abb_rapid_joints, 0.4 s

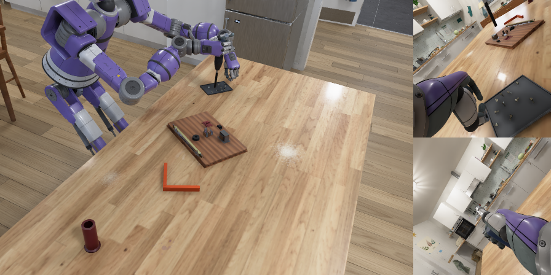R joints 84 5 -64 101 -17 -54 151, 581 201 1102, 40 91 3, 91 -41 2, 0, tips 66 95 80, 22 46 83, 5 43 81, -11 41 79. L joints 54 54 -14 79 82 -68 -47, 539 386 809, 3 -3 -100, -75 66 -4, 2, tips 18 -34 106, 18 -59 108, 6 -44 74, -10 -40 66. Torso joints 383. Base. Camera 1054 -1205 1717, -28 74 -62, 91 41 8
T_ROB_R: MoveAbsJ [84.4,5.2,-63.8,101.3,-17.2,-54.2,150.6], vmax, fine, tool0;
T_ROB_R: g_MoveTo 0.0;
T_ROB_R: Set_thumb [65.6,94.6,80.1];
T_ROB_R: Set_index [22.0,46.2,82.6];
T_ROB_R: Set_middle [4.9,43.1,80.5];
T_ROB_R: Set_ring [-11.4,40.6,78.8];
T_ROB_L: MoveAbsJ [54.0,53.8,-13.5,78.6,82.4,-68.1,-46.5], vmax, fine, tool0;
T_ROB_L: g_MoveTo 2.2;
T_ROB_L: Set_thumb [17.5,-34.3,105.9];
T_ROB_L: Set_index [18.2,-59.2,107.8];
T_ROB_L: Set_middle [6.5,-43.8,74.3];
T_ROB_L: Set_ring [-9.9,-40.0,65.8];
Set_torso [383.3];
Set_base [0.0,0.0,0.0];

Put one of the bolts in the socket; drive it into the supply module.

T_ROB_R: MoveAbsJ [80.7,13.3,-61.2,109.5,-17.4,-56.8,149.7], vmax, fine, tool0;
T_ROB_R: Set_thumb [64.2,95.3,80.1];
T_ROB_R: Set_index [21.5,46.5,78.2];
T_ROB_R: Set_middle [5.0,43.3,75.7];
T_ROB_R: Set_ring [-11.5,40.7,76.3];
T_ROB_L: MoveAbsJ [54.0,53.3,-12.6,74.5,86.9,-70.2,-56.6], vmax, fine, tool0;
T_ROB_L: g_MoveTo 2.5;
T_ROB_L: Set_thumb [17.6,-34.4,105.9];
T_ROB_L: Set_index [18.2,-59.0,107.7];
T_ROB_L: Set_middle [6.4,-43.9,74.5];
T_ROB_L: Set_ring [-9.9,-40.2,65.2];
Set_base [-0.1,-0.1,0.0];
